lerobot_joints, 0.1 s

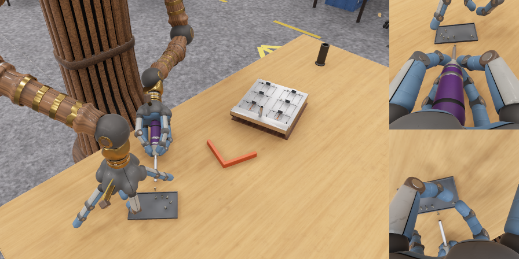R joints 54 82 -112 84 84 -67 -137, 713 -404 817, -1 0 -100, -99 17 1, 13, tips 0 -16 163, 146 0 157, 0 16 163, -144 0 160. L joints 50 15 -106 104 -16 -39 161, 605 -217 817, 71 -57 -41, -29 -77 56, 19, tips 0 20 177, 21 0 177, 0 -19 177, -17 0 177. Torso joints 366. Base. Camera 1260 -660 1630, -53 51 -68, 69 72 0
{"right_j1.pos": 53.8, "right_j2.pos": 82.2, "right_j3.pos": -112.2, "right_j4.pos": 83.9, "right_j5.pos": 84.2, "right_j6.pos": -67.3, "right_j7.pos": -137.3, "right_grip.pos": 7, "right_thumb_x.pos": 0.0, "right_thumb_y.pos": -16.3, "right_thumb_z.pos": 162.8, "right_index_x.pos": 146.3, "right_index_y.pos": -0.3, "right_index_z.pos": 157.3, "right_middle_x.pos": 0.1, "right_middle_y.pos": 16.0, "right_middle_z.pos": 162.6, "right_ring_x.pos": -143.8, "right_ring_y.pos": 0.0, "right_ring_z.pos": 159.6, "left_j1.pos": 49.9, "left_j2.pos": 14.5, "left_j3.pos": -105.6, "left_j4.pos": 103.7, "left_j5.pos": -15.8, "left_j6.pos": -38.6, "left_j7.pos": 160.9, "left_grip.pos": 10, "left_thumb_x.pos": 0.0, "left_thumb_y.pos": 20.1, "left_thumb_z.pos": 176.8, "left_index_x.pos": 21.0, "left_index_y.pos": 0.3, "left_index_z.pos": 177.2, "left_middle_x.pos": 0.3, "left_middle_y.pos": -18.6, "left_middle_z.pos": 176.6, "left_ring_x.pos": -17.0, "left_ring_y.pos": 0.3, "left_ring_z.pos": 177.5, "t1.pos": 366.5, "forward.pos": 0.0, "left.pos": 0.0, "turn_left.pos": 0.0}

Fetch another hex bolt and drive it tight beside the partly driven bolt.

{"right_j1.pos": 53.9, "right_j2.pos": 82.2, "right_j3.pos": -112.2, "right_j4.pos": 84.0, "right_j5.pos": 84.1, "right_j6.pos": -67.2, "right_j7.pos": -137.3, "right_grip.pos": 6, "right_thumb_x.pos": 0.0, "right_thumb_y.pos": -16.4, "right_thumb_z.pos": 162.8, "right_index_x.pos": 146.7, "right_index_y.pos": -0.3, "right_index_z.pos": 157.0, "right_middle_x.pos": 0.1, "right_middle_y.pos": 15.2, "right_middle_z.pos": 162.7, "right_ring_x.pos": -146.9, "right_ring_y.pos": 0.0, "right_ring_z.pos": 156.6, "left_j1.pos": 48.0, "left_j2.pos": 11.5, "left_j3.pos": -102.1, "left_j4.pos": 102.3, "left_j5.pos": -16.8, "left_j6.pos": -38.4, "left_j7.pos": 152.9, "left_grip.pos": 2, "left_thumb_x.pos": 3.0, "left_thumb_y.pos": 3.3, "left_thumb_z.pos": 166.6, "left_index_x.pos": -11.0, "left_index_y.pos": 2.3, "left_index_z.pos": 155.2, "left_middle_x.pos": 2.4, "left_middle_y.pos": 6.4, "left_middle_z.pos": 159.6, "left_ring_x.pos": 3.0, "left_ring_y.pos": -0.7, "left_ring_z.pos": 165.5, "t1.pos": 366.6, "forward.pos": 0.0, "left.pos": 0.0, "turn_left.pos": 0.0}
